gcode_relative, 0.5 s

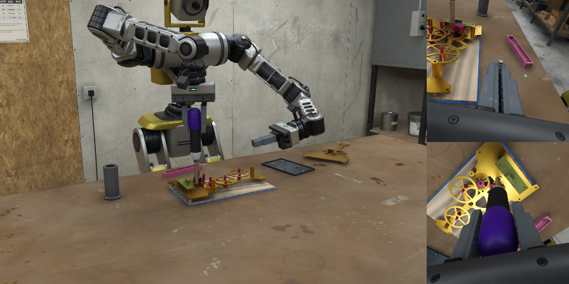R 534 -204 188, 0 2 -100, -50 -87 -2, 35. L 456 45 96, -17 -96 -21, -99 17 0, 2. Base. Camera 1568 -702 450, -85 46 -25, 47 88 -1

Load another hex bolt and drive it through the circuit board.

T1 G91 G1 X0.0 Y0.0 Z0.0 A0.0 B0.0 C0.0 S24.6
T2 G91 G1 X0.0 Y0.0 Z0.0 A0.0 B0.0 C0.0 S3.0
